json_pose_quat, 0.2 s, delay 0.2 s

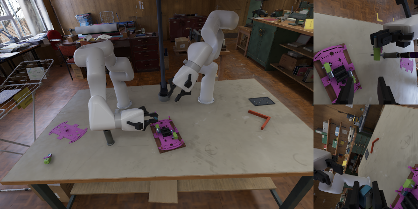R 549 -58 237, -27 95 -17, 35 -7 -94, 19. L 459 55 302, 31 -58 -75, -10 -81 58, 36. Camera 1165 10 724, -83 -6 -55, -2 100 -8
{"right": {"position": [0.549, -0.058, 0.237], "rotation": [0.643, -0.732, -0.224, -0.015], "gripper": 0.019}, "left": {"position": [0.459, 0.055, 0.302], "rotation": [0.312, 0.935, 0.002, 0.168], "gripper": 0.036}}

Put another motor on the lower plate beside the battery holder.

{"right": {"position": [0.538, -0.004, 0.255], "rotation": [0.707, -0.677, -0.203, -0.024], "gripper": 0.000}}
